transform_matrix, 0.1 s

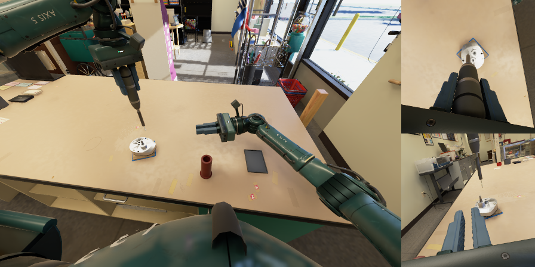R 497 69 150, -22 97 -6, 97 22 0, 12. L 493 283 298, 0 1 -100, -84 55 0, 32. Base. Camera 111 11 500, 72 10 -69, 14 -99 0
right matrix: -0.011 0.975 -0.223 0.497 0.060 0.223 0.973 0.069 0.998 -0.003 -0.061 0.150; gripper: 0.012
left matrix: -0.545 -0.838 0.002 0.493 -0.838 0.545 0.007 0.283 -0.007 0.002 -1.000 0.298; gripper: 0.032
base: 0.000 0.000 0.000

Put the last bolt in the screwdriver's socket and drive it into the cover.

right matrix: -0.012 0.974 -0.224 0.497 0.059 0.225 0.973 0.066 0.998 -0.002 -0.060 0.149
left matrix: -0.546 -0.838 0.010 0.496 -0.838 0.546 0.007 0.326 -0.011 -0.004 -1.000 0.274; gripper: 0.000
